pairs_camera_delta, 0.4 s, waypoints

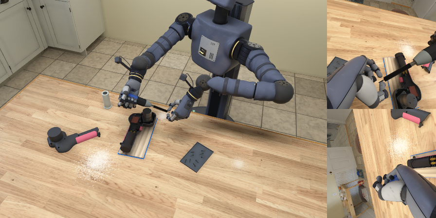R -153 -10 1036, 13 66 -74, -58 66 48, 0, tips 37 64 103, 20 39 69, 5 37 69, -9 34 68, -22 31 67. L 19 19 1180, -67 24 71, 16 -88 45, 3, tips 18 -34 107, 18 -61 108, 6 -43 74, -10 -40 66, -22 -39 59. Base. Camera 1016, 0 -71 -70

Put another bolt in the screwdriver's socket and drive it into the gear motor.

R: position x=-2 y=-13 z=-2 rotation rx=-0.4 ry=-4.4 rz=+3.7 thumb thumb_x=-3 thumb_y=+10 thumb_z=-6 index index_x=+0 index_y=+6 index_z=-17 middle middle_x=+0 middle_y=+7 middle_z=-18 ring ring_x=-1 ring_y=+6 ring_z=-21 little little_x=+1 little_y=+7 little_z=-22 | L: position x=+27 y=+15 z=-3 rotation rx=-2.0 ry=+2.2 rz=+0.0 grip=+3 thumb thumb_x=+0 thumb_y=+2 thumb_z=+0 index index_x=+0 index_y=-2 index_z=+0 middle middle_x=+0 middle_y=+0 middle_z=-1 ring ring_x=+0 ring_y=+1 ring_z=+0 little little_x=+0 little_y=+0 little_z=+0 | base forward=+0 left=+0 turn_left=+0.0
